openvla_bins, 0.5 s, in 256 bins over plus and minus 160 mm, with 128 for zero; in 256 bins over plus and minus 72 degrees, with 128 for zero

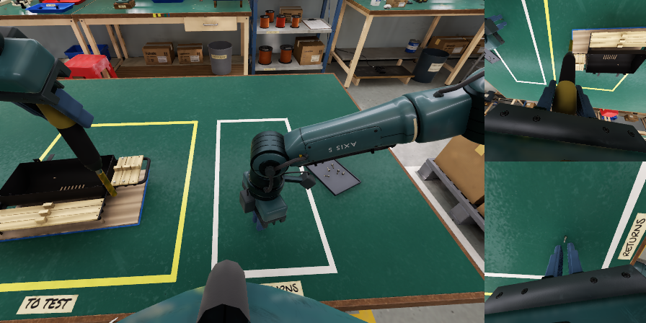R 39 137 534, -3 71 70, 36 66 -66, 11. L -249 -64 337, 6 32 94, -99 -9 10, 35. Base. Camera 504, 0 -71 -71

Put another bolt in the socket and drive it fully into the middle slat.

129 130 131 128 129 130 25 128 128 128 128 128 128 0 128 128 128
